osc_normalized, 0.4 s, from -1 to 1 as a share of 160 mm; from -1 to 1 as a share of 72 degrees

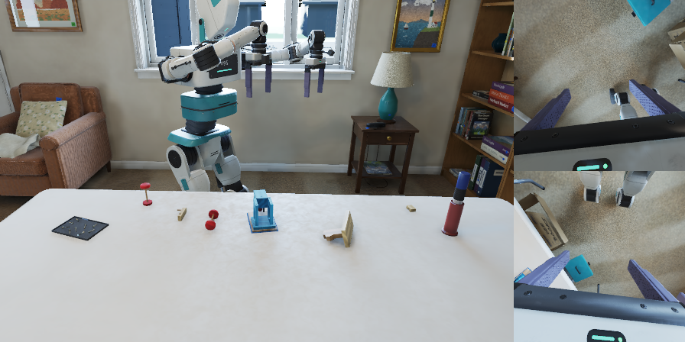R 369 -28 338, 1 0 -100, 0 100 0, 128. L 463 303 295, 0 0 -100, 1 -100 0, 128. Base. Camera 1283 -1274 642, -55 73 -40, 80 60 0

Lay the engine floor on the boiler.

[-0.021, -0.164, 0.001, 0.001, 0.002, -0.062, -1.00, 0.132, -0.217, 0.002, 0.004, -0.005, -0.062, -1.00, 0.396, -0.030, -0.110]
